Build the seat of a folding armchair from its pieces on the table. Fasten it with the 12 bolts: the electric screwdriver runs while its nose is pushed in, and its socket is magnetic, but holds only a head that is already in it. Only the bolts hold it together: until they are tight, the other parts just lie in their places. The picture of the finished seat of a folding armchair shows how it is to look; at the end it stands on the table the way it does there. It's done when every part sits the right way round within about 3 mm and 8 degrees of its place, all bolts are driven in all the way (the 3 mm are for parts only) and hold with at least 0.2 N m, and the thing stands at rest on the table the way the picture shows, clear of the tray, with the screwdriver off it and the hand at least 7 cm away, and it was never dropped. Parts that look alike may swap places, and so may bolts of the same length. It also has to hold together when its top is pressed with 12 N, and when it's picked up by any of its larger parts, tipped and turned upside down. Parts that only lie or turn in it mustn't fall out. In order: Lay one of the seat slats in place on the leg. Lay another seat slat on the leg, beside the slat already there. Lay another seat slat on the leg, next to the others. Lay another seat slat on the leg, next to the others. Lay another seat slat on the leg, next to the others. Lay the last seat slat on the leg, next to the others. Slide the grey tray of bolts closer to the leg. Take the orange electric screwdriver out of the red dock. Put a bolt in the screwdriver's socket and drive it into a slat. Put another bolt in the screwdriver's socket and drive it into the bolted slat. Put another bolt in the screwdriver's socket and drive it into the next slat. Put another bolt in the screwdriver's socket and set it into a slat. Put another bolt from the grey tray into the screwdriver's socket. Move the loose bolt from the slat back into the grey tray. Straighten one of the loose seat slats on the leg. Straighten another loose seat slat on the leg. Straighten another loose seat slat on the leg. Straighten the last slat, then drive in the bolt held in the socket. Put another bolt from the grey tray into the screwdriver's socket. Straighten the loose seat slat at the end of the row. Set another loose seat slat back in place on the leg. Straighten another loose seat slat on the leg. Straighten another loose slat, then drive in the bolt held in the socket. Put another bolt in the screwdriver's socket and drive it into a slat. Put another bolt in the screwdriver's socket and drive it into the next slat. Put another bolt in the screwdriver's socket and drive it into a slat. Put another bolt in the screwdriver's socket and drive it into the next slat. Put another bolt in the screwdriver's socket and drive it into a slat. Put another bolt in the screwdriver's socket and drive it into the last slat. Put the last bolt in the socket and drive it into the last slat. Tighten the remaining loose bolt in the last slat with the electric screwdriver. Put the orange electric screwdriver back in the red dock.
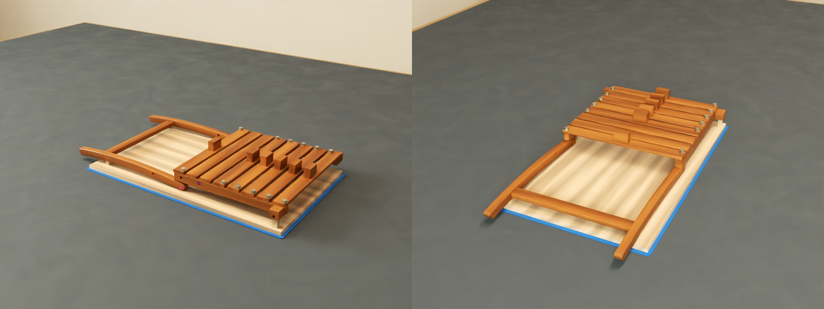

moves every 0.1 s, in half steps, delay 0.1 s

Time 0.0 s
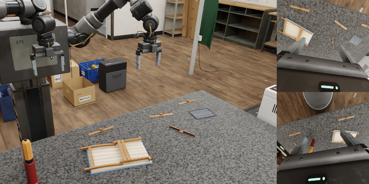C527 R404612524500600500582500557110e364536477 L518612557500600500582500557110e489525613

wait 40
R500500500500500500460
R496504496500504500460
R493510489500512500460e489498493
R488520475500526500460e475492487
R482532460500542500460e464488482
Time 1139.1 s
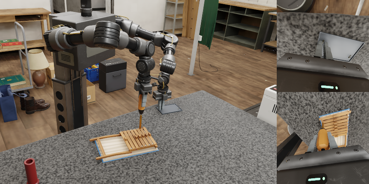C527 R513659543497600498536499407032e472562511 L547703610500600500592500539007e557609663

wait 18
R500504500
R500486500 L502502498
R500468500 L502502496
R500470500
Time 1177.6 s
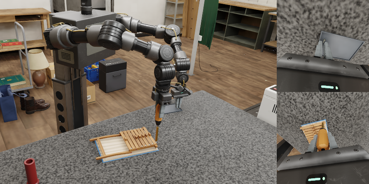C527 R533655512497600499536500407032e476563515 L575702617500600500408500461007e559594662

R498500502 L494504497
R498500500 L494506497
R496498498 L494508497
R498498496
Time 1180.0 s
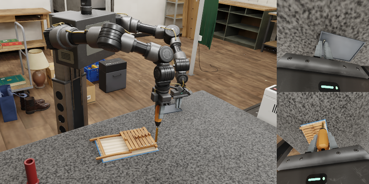C527 R532656512497600499536500407032e476565514 L575703617501600500408501460008e559594662

hold
hold
R500500500
hold
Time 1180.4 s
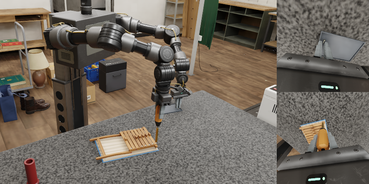C527 R533656512497600499536500407032e476565514 L575703617501600500408501460008e559594662

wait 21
L494504497
R500502500 L494494497
L496482500
R498502500 L500472502
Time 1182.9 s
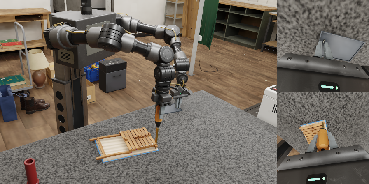C527 R533657512497600499536500407032e476566514 L575702616500600500408500461007e559593663

R500498500 L500472504
L500484502
R502498502 L500494500
R500500502
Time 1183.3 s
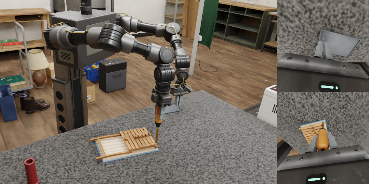C527 R533657511497600499536500407032e476566515 L575698617500600499408500461007e560591664

hold
R496498502
R496498500
R498498498
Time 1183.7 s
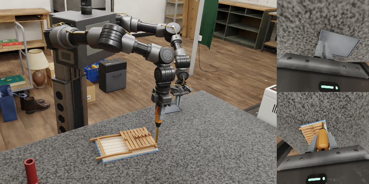C527 R532657512497600499536500407032e476566514 L575698617500600499408500461007e560591664

hold
R502498500
R504498500
R502500502
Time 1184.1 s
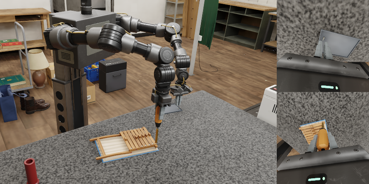C527 R533657511497600499536500407032e476566515 L575698617500600499408500461007e560591664

R500500504
R495498506
R496498502
R496498498
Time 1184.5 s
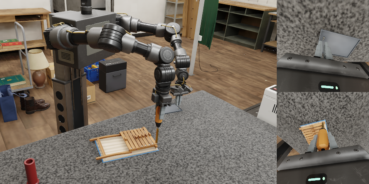C527 R533657512497600498536500407032e476566514 L575698617500600499408500461007e560591664

R498498496
R500500498
R502500502
hold
